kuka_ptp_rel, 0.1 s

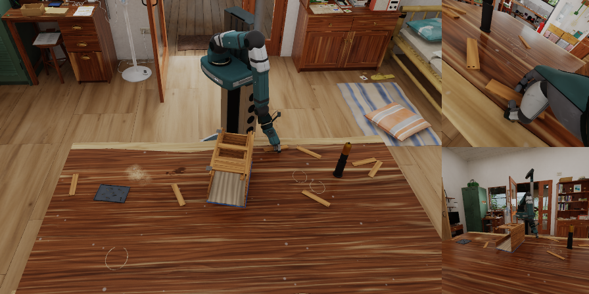R joints -87 58 110 -28 26, 63 547 -1, -26 11 -96, 40 92 0, 13, tips 17 26 107, 18 63 108, 6 45 63. Torso joints 666. Base. Camera 1089 1455 1282, -42 -59 -69, -82 58 1

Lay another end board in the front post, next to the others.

PTP_REL {A1 0.04, A2 -1.12, A3 0.66, A4 0.46, A5 -0.04}
GRIP(0.0)
